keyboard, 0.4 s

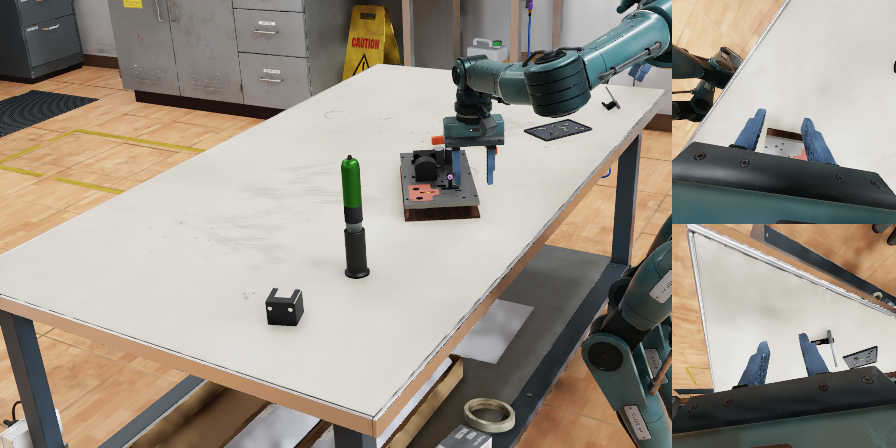R 802 708 2396, -48 88 -3, 6 0 -100, 41. L 223 644 1556, 1 100 0, -100 1 5, 50. Base. Camera 776, -3 42 91, 100 7 0

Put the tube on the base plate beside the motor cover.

B 1 54 -0.1
